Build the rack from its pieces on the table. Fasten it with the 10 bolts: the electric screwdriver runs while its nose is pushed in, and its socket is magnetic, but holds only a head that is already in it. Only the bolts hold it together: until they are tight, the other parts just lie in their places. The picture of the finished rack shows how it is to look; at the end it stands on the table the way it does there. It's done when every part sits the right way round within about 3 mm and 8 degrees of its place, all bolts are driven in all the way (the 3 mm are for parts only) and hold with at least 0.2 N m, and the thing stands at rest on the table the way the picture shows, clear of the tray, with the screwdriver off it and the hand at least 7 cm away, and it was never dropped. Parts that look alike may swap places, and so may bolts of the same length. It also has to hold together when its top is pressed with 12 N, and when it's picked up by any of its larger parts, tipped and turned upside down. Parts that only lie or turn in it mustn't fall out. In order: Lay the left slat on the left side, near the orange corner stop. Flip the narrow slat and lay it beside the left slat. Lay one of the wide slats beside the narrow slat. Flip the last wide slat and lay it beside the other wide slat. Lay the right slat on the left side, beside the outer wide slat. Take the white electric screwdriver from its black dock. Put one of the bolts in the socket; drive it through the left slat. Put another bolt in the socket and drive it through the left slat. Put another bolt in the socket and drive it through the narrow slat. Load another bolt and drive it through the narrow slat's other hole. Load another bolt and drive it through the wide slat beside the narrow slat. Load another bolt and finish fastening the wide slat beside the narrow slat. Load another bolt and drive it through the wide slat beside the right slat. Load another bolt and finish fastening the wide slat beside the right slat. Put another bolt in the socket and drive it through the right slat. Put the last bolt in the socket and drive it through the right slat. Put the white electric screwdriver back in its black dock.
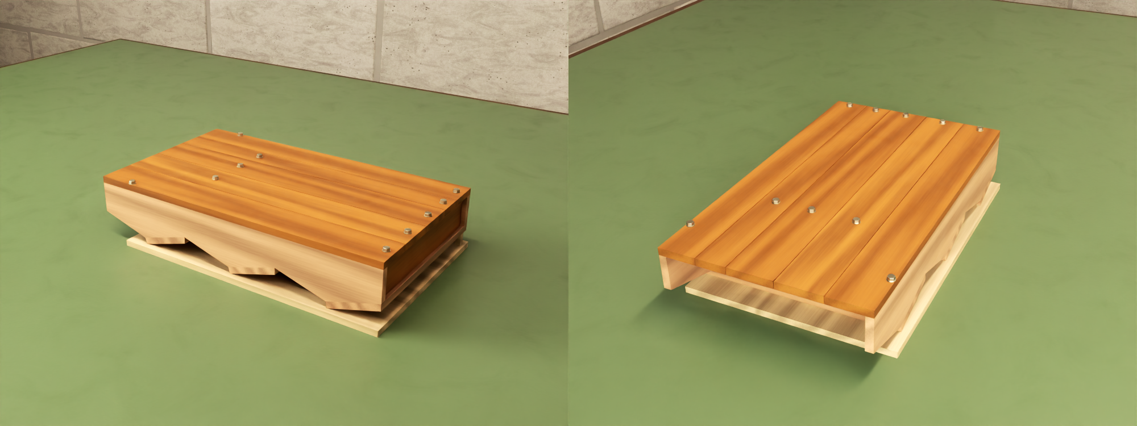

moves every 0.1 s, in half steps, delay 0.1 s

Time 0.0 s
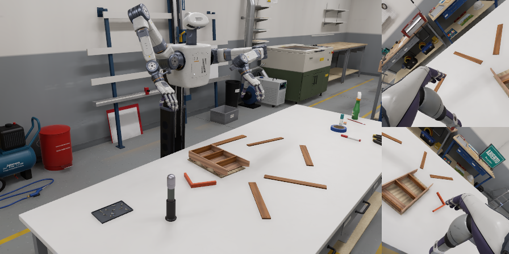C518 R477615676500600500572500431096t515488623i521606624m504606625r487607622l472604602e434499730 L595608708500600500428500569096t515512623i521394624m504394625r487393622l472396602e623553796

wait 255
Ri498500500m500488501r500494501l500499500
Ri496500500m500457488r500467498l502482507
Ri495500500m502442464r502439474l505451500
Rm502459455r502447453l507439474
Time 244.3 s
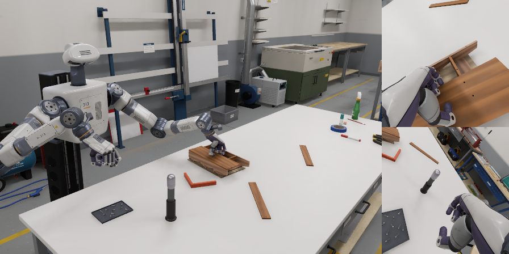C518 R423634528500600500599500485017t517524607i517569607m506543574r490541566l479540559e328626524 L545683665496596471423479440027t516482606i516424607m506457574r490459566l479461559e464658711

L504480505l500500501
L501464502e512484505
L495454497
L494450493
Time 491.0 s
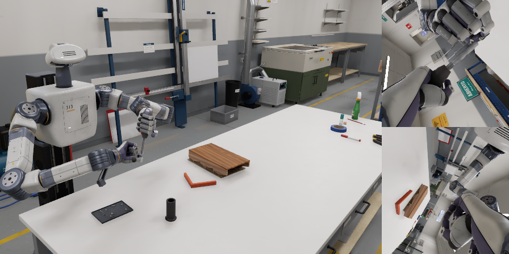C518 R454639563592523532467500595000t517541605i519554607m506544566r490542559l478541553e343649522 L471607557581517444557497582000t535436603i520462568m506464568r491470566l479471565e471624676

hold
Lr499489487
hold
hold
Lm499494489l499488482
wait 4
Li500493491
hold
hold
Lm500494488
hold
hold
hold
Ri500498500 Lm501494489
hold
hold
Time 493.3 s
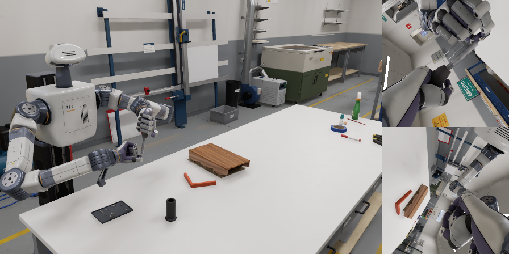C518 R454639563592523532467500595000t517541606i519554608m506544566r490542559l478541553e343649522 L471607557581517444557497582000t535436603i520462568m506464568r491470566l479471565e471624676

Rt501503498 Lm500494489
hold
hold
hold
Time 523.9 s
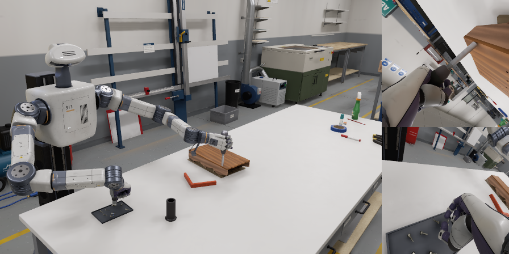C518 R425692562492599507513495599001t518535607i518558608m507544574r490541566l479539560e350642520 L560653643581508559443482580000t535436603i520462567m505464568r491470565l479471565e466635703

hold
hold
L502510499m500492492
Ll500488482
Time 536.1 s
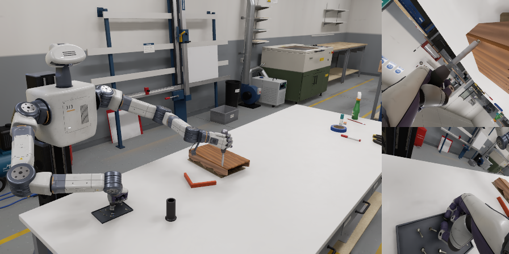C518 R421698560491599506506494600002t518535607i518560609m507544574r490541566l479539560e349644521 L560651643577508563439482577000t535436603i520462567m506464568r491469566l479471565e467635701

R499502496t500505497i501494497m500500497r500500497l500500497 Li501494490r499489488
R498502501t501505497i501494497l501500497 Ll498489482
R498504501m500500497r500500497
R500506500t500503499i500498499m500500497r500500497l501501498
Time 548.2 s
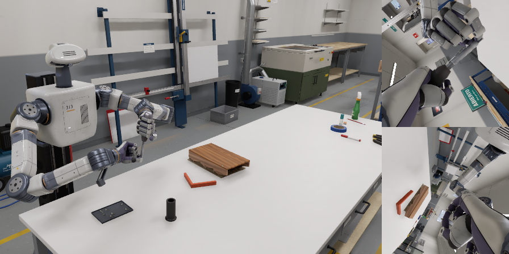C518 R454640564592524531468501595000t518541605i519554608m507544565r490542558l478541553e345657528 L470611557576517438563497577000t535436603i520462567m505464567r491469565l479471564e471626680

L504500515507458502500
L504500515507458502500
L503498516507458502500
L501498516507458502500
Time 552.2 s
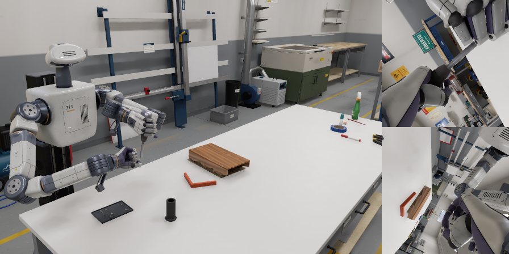C518 R453645563592524531468501595000t518541606i519553607m506544570r490541562l479540556e343659529 L471612570593525527476484596000t535436603i520462567m506463567r491469565l479471564e460623644

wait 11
Li500494491
hold
Ll498489484
Lm499493493r499489490
hold
hold
hold
Ll499488484
hold
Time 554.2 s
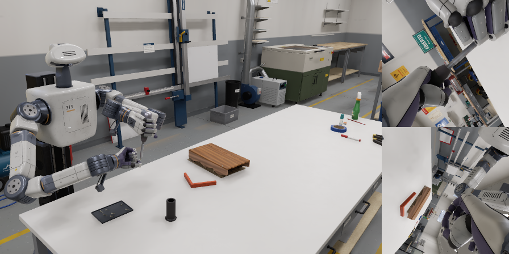C518 R453645563592524531468501595000t518541606i519553607m506544570r490541562l479540556e343659529 L471612570593525527476484596000t535436603i520462567m505463567r491469565l478471564e460623644

hold
Lr498490489
hold
Ll500488483
Ll499488483
Li501494491
Lm500493492
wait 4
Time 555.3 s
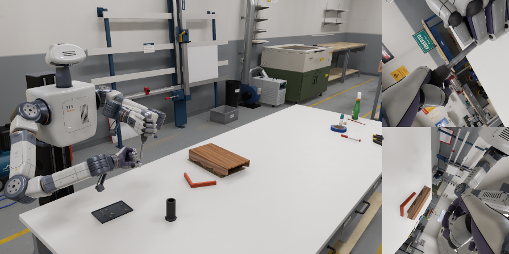C518 R453645563592524531468501595000t518541606i519553607m506544570r490541562l479540556e343659529 L471612570593525527476484596000t535436603i520462567m505464567r491469565l479471564e460623644

Lr499490489
hold
Lm500492493
hold
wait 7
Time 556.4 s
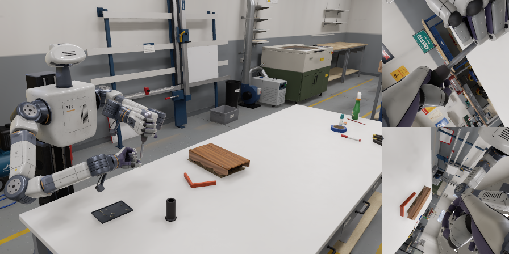C518 R453645563592524531468501595000t518541606i519553607m506544570r490541562l479540556e343659529 L471612570593525527476484596000t535436603i520462567m505463567r491469565l479471564e460623644

hold
R498502501 L498494501l499489483
R495506497 L499492502
R490510493 L503488510500498500500
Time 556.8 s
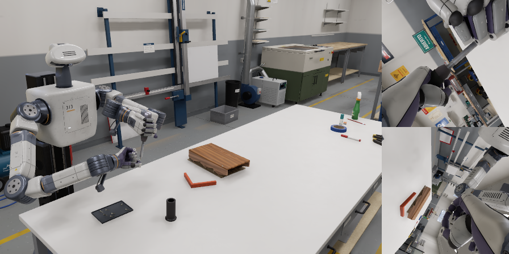C518 R453646563592524531468501595000t518541606i519553607m506544570r490541562l479540556e343659529 L471612570593525527476484596000t535436603i520462567m505463567r491469565l479471564e460623644

R482514489499502502500 L509490524500496500500
R475514484498508507500 L517494543500492500500
R469514486496518514500 L525502564500490500500
R467514493495532526500 L530508583501486498500
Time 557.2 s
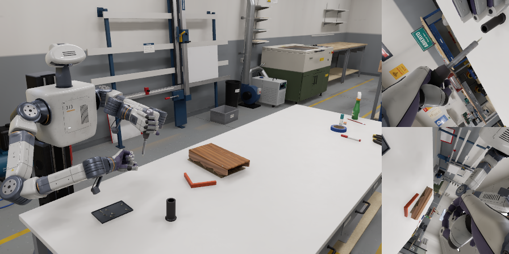C518 R449648561592527528471501596000t518541606i519553607m506544570r490541562l479540556e339659528 L473610576592524530473483595000t535436603i520462567m505463567r491469565l479471564e462622647

R471516500496544535500 L533512592501486498500i500494490e537484577
R477512507499548540500 L535514590501486498500e545434589
R481510512502550541500 L535514584501486498500e541412590
R483508513507554544500 L535512584500484500500e529420585
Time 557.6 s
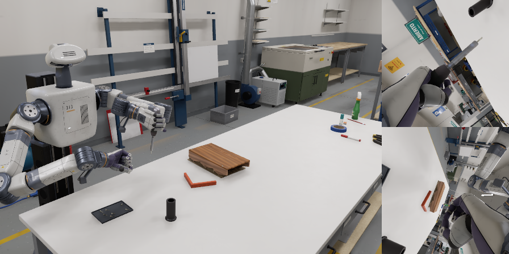C518 R443652560585552497504499600000t518541606i519553607m506544570r490541562l479540556e329652522 L480613596590520540463483591000t535436603i520462567m505463567r491469565l479471564e470614666

R483514513512558547500 L533516586501484502500m500493492e520442582
R484516511516562549500 L536516594500484500500e513456586
R486522508523566550500e549506504 L537520600502484499500i500494491e508476591
R487526504529568548500 L540518603501482498500
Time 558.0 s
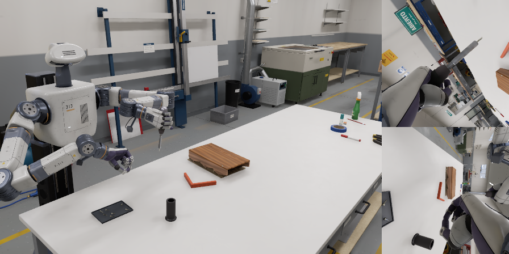C518 R440656561562574476538498592000t518541606i519553607m506544570r490541562l479540556e332649521 L486616611586519548455483588000t535436603i520462567m506464567r491469565l479471564e473606678

R484542503534568546500 L542524602502482499500
R486542496539568541500 L545516597502482499500e492504594
R484552494544568537500e508528521 L543516598502484499500
R481554493546566530500 L539514599501484498500e483502592
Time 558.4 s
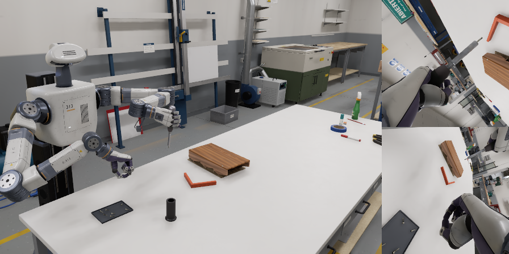C518 R436664561525594476576496565000t518541606i519553607m506544570r490541562l479540556e339652523 L495620632580517558445482582000t535436603i520462567m506464567r491469565l479471564e473606697

R481560493548564523500 L540520601503484497500
R485554492544558516500 L542514600501482498500m500492493l499488483
R484556494536546510500 L540520601502482499500
R487556498525532507500 L538520601502482499500i501494491e464502583
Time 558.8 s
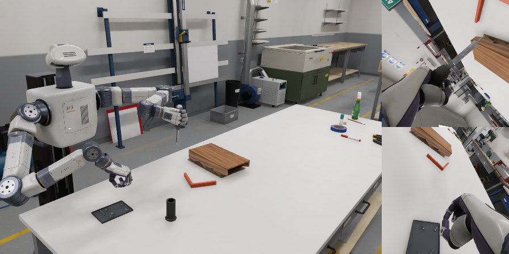C518 R432676560505600501596495527000t518541606i519553607m506544570r490541562l479540556e335660528 L502623652573515567436482575000t535436603i520462567m506463567r491469565l479471564e468607715

R494556500513518502500t500498500i500502500m500500502r500500502l500500502 L539520599503484497500
R499556502506508500500t499495501i499504501 L541520598501484498500
R499554502t500494501i499505501m500500502r500500502 L542520602502484499500
R500544500i499503500m500500502r500500502l500500502 L542516602502484499500
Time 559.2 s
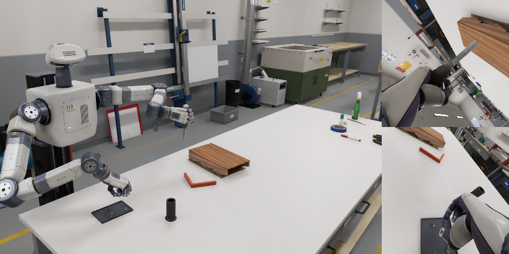C518 R430687561504599510599495515000t517538606i519556608m506544572r490541564l479540558e329664532 L510628672565512575427482566000t535436603i520462567m506463567r491469565l479471564e461608731

R499532498t500498500m500500502 L544516602504484499500
R499520498m500500502l500499501 L543518598501484498500
L540522588501486498500
L533528578502488499500
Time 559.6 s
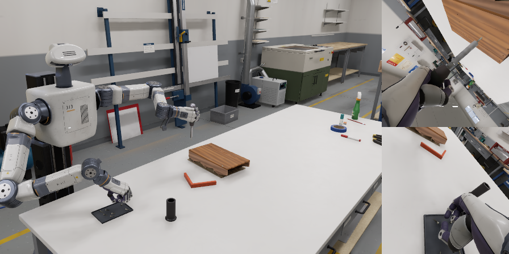C518 R430692561504599509599495515001t518535606i518558608m506543574r490541566l479539559e327666533 L518631692557509582420482557000t535436603i520461567m506463567r491469565l479471564e452608743

L527536563502490499500
L517542545500492500500i500494491
L509546522
L504544505m499493493r499489490l499488484
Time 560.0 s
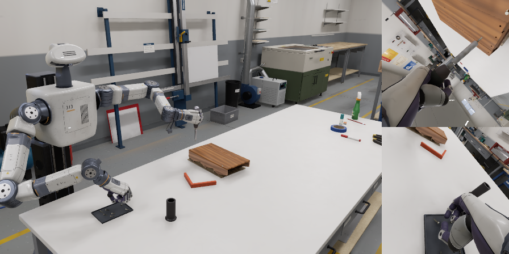C518 R430692561504599509599495515001t517535606i518558608m506543574r490540566l479539559e327666533 L523639704551508586416482552000t535436603i520461567m506463567r491469565l479471564e447608748

L499538498
L499528498
L500518500
L502508499
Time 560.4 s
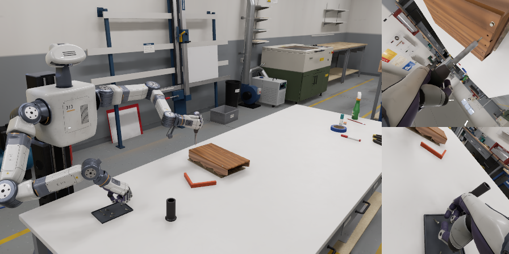C518 R430692560504599509599495515001t517535606i518558608m506543574r490540566l479539559e327666533 L523646704551508586416482552000t535436603i520461567m505463567r491469565l479471564e448610747

L500504500
L499502498
hold
hold
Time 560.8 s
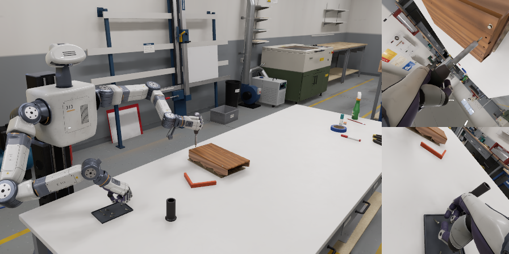C518 R430692560504599509599495515001t517535606i518558608m506543574r490540566l479539559e327666533 L523647704551508586416482552000t535436603i520461567m505463567r491469565l479471564e448610746

L498500501
hold
Lr498490489
L500498500
hold
hold
Lm500492493
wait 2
Li501494491e497512503
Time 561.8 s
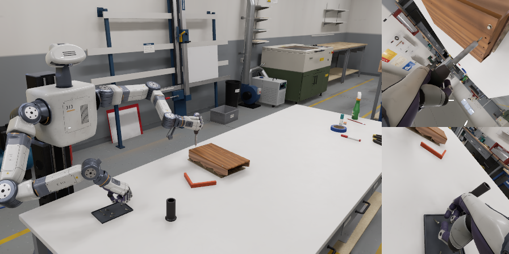C518 R430692561504599509599495515001t517535606i518558608m506543574r490540566l479539559e327666533 L523647704551508586416482552000t535436603i520461567m505463567r491469565l479471564e448610746

Re501502502
Le493520504
Re499492502
Lr499490489e491526505
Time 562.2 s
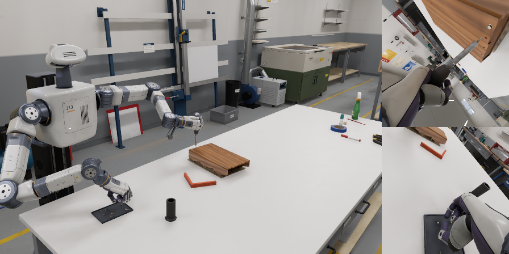C518 R430692560504599509599494515001t517535606i518558608m506543574r490540566l479539559e327667533 L523647704551508586416482552000t535436603i520461567m505463567r491469565l479471564e448612747

Re499490502
Le491528505
hold
Le490528503
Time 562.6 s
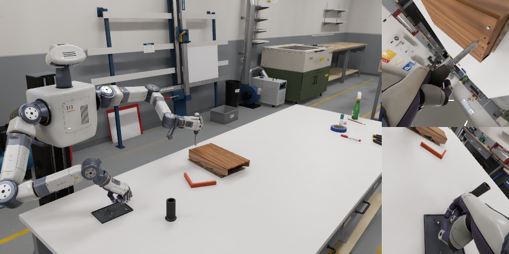C518 R430692560504599509599495515001t517535606i518558608m506543574r490540566l479539559e327666533 L523647704551508586416482552000t535436603i520461567m505463567r491469565l479471564e447615747

Le492522502
hold
Le496514501
hold
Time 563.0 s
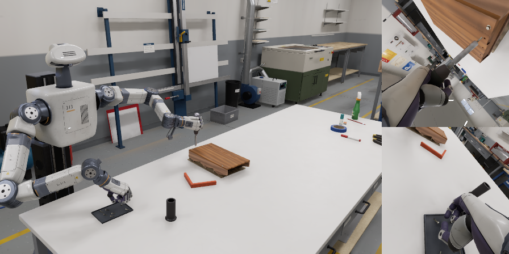C518 R430693561504599509599495515001t517535606i518558608m506543574r490540566l479539559e327667534 L523647704551508586416481552000t535436603i520461567m505463567r491469565l479471564e446620748

hold
Li500494492
Lr499489490
hold
Lm500493493
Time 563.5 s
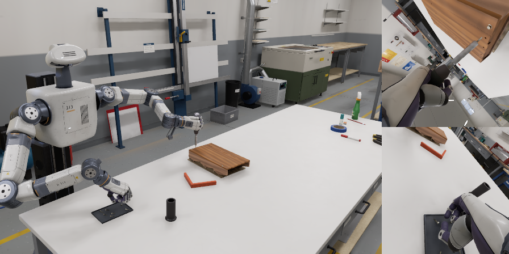C518 R430692560504599509599495515001t517535606i518558608m506543574r490540566l479539559e327666533 L523647704551508586416482552000t535436603i520461567m505463567r491469565l479471564e445620748

hold
hold
Li500494491
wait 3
Lr498490489
hold
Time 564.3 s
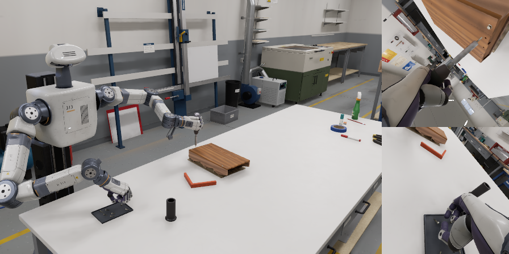C518 R430692561504599509599495515001t517535606i518558608m506543574r490540566l479539559e327666533 L523647704551508586416482552000t535436603i520461567m506463567r491469565l479471564e445620748

L501500502
L503504510
L503508512
L502508508
L501506502i501494491
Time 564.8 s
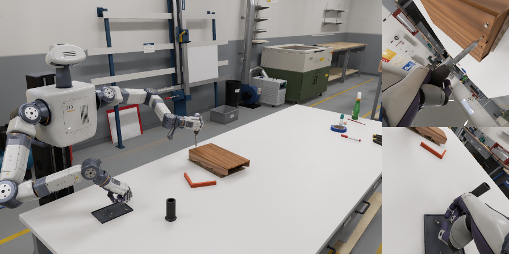C518 R430692561504599509599495515001t517535606i518558608m506543574r490540566l479539559e327666533 L524648705551508586416482552000t535436603i520461567m506463567r491469565l479471564e445620748

L502502501
hold
L501500502
hold
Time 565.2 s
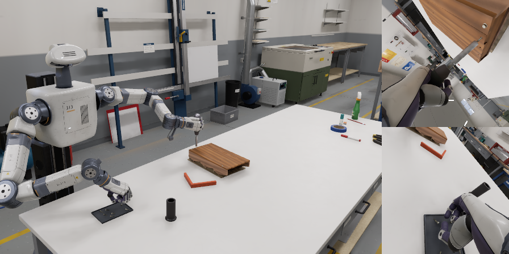C518 R430692561504599509599495515001t517535606i518558608m506543574r490540566l479539559e327666533 L524649706551508586416482552000t535436603i520461567m506463567r491469565l479471564e445620748

L496500501
L494498500
L495498497
L498498494
hold
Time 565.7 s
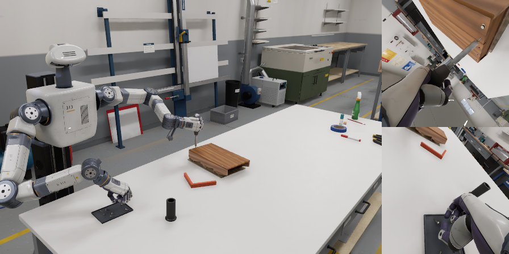C518 R430692561504599509599495515001t517535606i518558608m506543574r490540566l479539559e327666533 L523649705551508586416482552000t535436603i520461567m506463567r491469565l479471564e445620749

L503498497
L504500499
L504500501r499490489
L501500504
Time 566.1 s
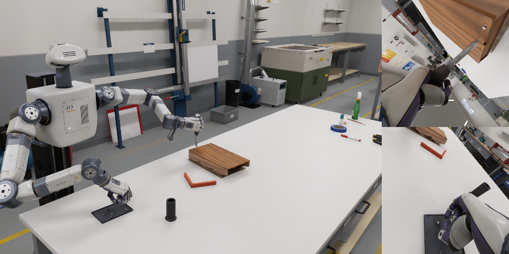C518 R430692561504599509599495515001t517535606i518558608m506543574r490540566l479539559e327666533 L524649705551508586416482552000t535436603i520461567m506463567r491469565l479471564e445620748

L500498506
L497498505l498489484
L496498501m499493492
hold
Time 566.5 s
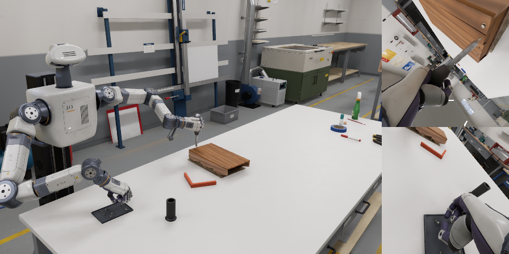C518 R430692561504599509599495515001t517535606i518558608m506543574r490540566l479539559e327666533 L524649706551508586416482552000t535436603i520461567m506463567r491469565l478471564e445620748

L499500496
hold
Ll499488484
hold
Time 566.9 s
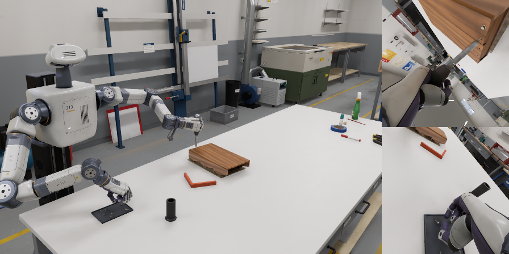C518 R430692561504599509599495515001t517535606i518558608m506543574r490540566l479539559e327666533 L524650705551508586416482552000t535436603i520461567m505463567r491469565l479471564e445620748

Li500495491m500493493r499489490
hold
Ll499488484
hold
Ll500488484
hold
Ll499488484
hold
hold
hold
Lr498490489
hold
Lm500492493
hold
Ll498489484
hold
hold
hold
hold
hold
Ll499488484
hold
hold
hold
Ll499488484
Ll500488484
Ll499488484
hold
hold
hold
hold
hold
hold
hold
Lr499489490
hold
hold
hold
hold
hold
hold
Li500494491m499493493
hold
hold
Lr499490489
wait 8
Lm500492493
hold
hold
L499498502r498490489
L497500505
L497502505
L497504503i501495491
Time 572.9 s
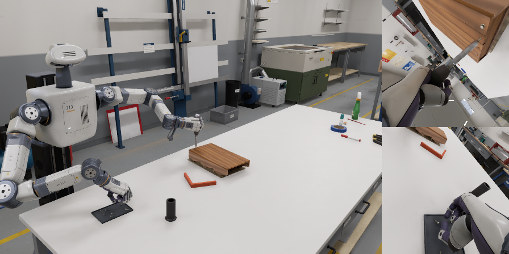C518 R430692560504599509599495515001t517535606i518558608m506543574r490540566l479539559e327666533 L524650706551508586416482552000t535436603i520461567m505463567r491469565l479471564e445620749

L498504501
L498504501
hold
L500502500l498489484
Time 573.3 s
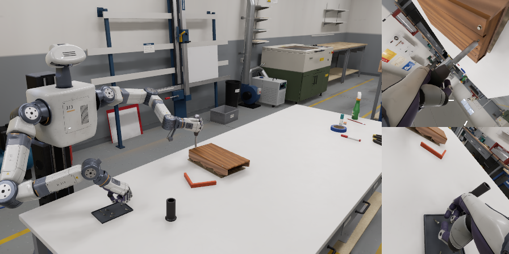C518 R430692560504599509599495515001t517535606i518558608m506543574r490540566l479539559e327666533 L523651706551508586416482552000t535436603i520461567m505463567r491469565l479471564e444620749

hold
hold
Ll499488484
Li500494491
Lm500493493r499489490
hold
hold
hold
hold
hold
hold
hold
Ll499488484
Lr499490489
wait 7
L496500499
L493500498
L495500497
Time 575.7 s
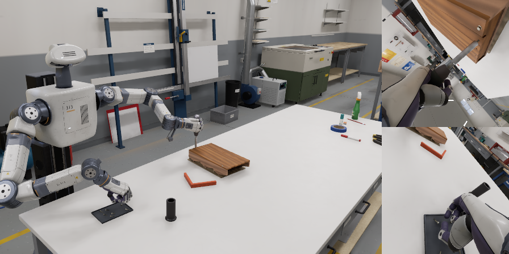C518 R430692560504599509599495515001t517535606i518558608m506543574r490540566l479539559e327666533 L523651706551508586416482552000t535436603i520461567m506463567r491469565l479471564e444620749

L499500498
L507500502r498490490
L512500507
hold
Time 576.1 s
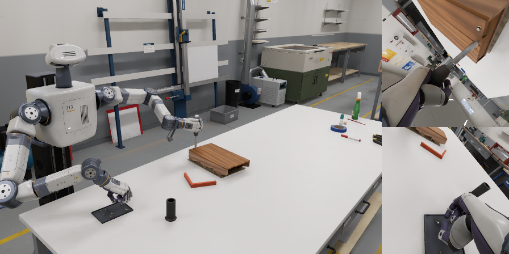C518 R430692561504599509599495515001t517535606i518558608m506543574r490540566l479539559e327666533 L523651706551508586416482552000t535436603i520461567m506463567r491469565l479471564e444620749

L505500503
L497500497
L491500492
hold
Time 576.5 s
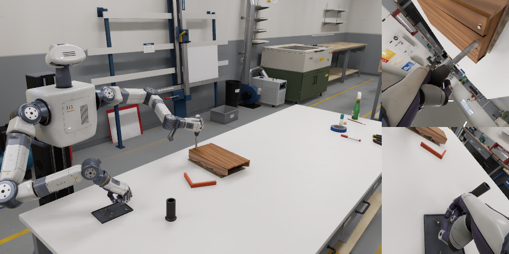C518 R430692560504599509599495515001t517535606i518558608m506543574r490540566l479539559e327666533 L524651707551509585417481552000t535436603i520461567m506463567r491469565l479471564e444620749

hold
L505500503
L510502505
L510502505
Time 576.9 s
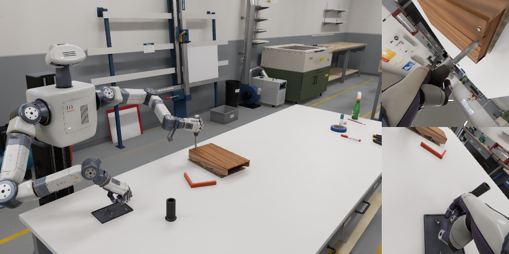C518 R430692560504599509599495515001t517535606i518558608m506543574r490540566l479539559e327666533 L524651706551508586416482552000t535436603i520461567m506463567r491469565l479471564e445620749

L504502501
L496500495r499490489
L491500490
hold
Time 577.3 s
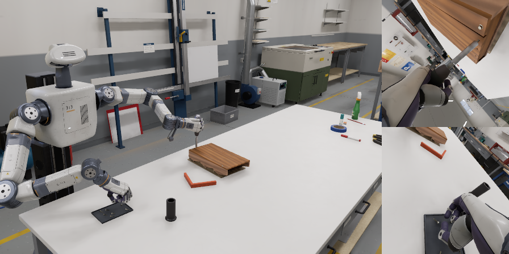C518 R430692560504599509599495515001t517535606i518558608m506543574r490540566l479539559e327666533 L524651706551509585417481552000t535436603i520461567m506463567r491469565l479471564e445620748

hold
L505500503
L510500505
L506500507
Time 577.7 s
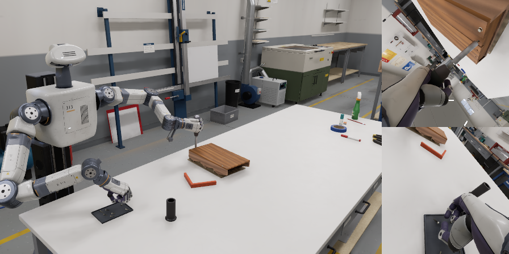C518 R430692561504599509599495515001t517535606i518558608m506543574r490540566l479539559e327666533 L524651705551508586416482552000t535436603i520461567m506463567r491469565l479471564e445621748

L497500503
hold
L498500501
hold
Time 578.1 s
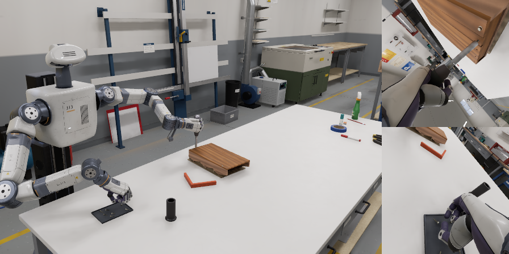C518 R430692560504599509599495515001t517535606i518558608m506543574r490540566l479539559e327666533 L524651706551509585417482552000t535436603i520461567m506463567r491469565l479471564e444620749

hold
hold
hold
hold
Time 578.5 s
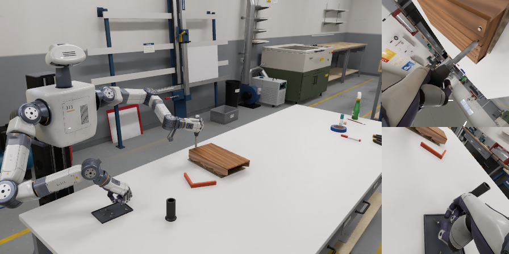C518 R430692560504599509599495515001t517535606i518558608m506543574r490540566l479539559e327666533 L524651706551509586416482552000t535436603i520461567m506463567r491469565l479471564e445620749

hold
hold
hold
hold
hold
hold
Lr499489490
hold
hold
hold
hold
Lm499493493
Li501494492
hold
hold
hold
hold
hold
Lm500493493
Lr498490489
Li500494491l500488483
hold
hold
hold
Ll499489483
Lr499490489
hold
hold
hold
hold
hold
Ll499489484
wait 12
Lm500493493
Lr499489490
hold
hold
hold
